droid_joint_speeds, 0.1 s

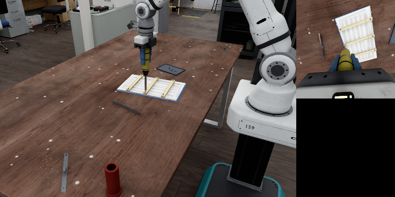R joints 94 28 101 -1 51 4, 26 -534 179, 0 -1 -100, -99 12 0, 34. Torso joints 462. Base. Camera 968 -45 603, -77 -39 -51, -45 89 0

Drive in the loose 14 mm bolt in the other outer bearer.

[0.00, -0.01, -0.01, 0.00, 0.02, 0.00, 0.99, 0.001, 0.000, 0.000, 0.00]
